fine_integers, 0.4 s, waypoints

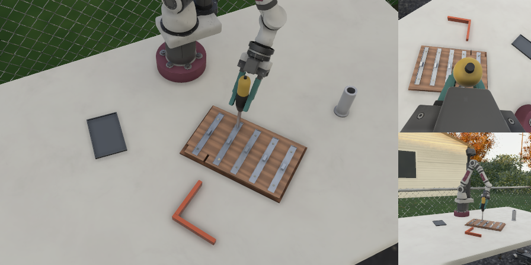R 335 37 147, 35 -51 -79, -81 -58 1, 32. Camera 942 -367 1071, -51 23 -83, 42 91 0
33456,3659,14675,24080,-12338,8249,3240

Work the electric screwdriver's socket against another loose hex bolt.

33519,3780,14579,24217,-12463,8224,0
